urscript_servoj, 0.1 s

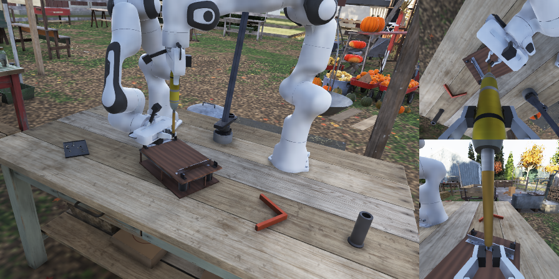R joints -12 21 31 143 104 75 15, 440 -32 186, 0 100 0, 100 0 0, 8. L joints 41 -4 4 113 0 71 -3, 438 -22 400, 0 1 -100, -75 -66 -1, 34. Camera 1263 511 648, -82 -38 -43, -45 89 8
servoj([-0.2047, 0.3617, 0.5327, 2.5023, 1.8065, 1.3080, 0.2657]) # right
rq_move(230) # right
servoj([0.7188, -0.0718, 0.0708, 1.9771, 0.0069, 1.2365, -0.0604]) # left
rq_move(147) # left

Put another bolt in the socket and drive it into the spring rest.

servoj([-0.2060, 0.3590, 0.5326, 2.5037, 1.8054, 1.3105, 0.2675]) # right
rq_move(219) # right
servoj([0.7190, -0.0712, 0.0711, 1.9775, 0.0045, 1.2358, -0.0594]) # left
rq_move(255) # left
